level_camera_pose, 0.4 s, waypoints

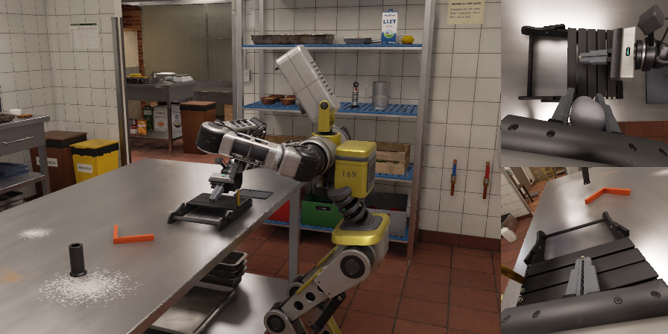R -148 598 1900, -40 47 -79, -89 0 45, 2. L -58 491 1853, -36 90 24, 55 0 83, 34. Base. Camera 653, 0 24 97, 100 1 0
R463649725460547421411500545002 L486623713464590524555500583034 B500500500

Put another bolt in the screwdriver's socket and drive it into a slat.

R463650725461548421410499544000 L486624713465590524555499583024
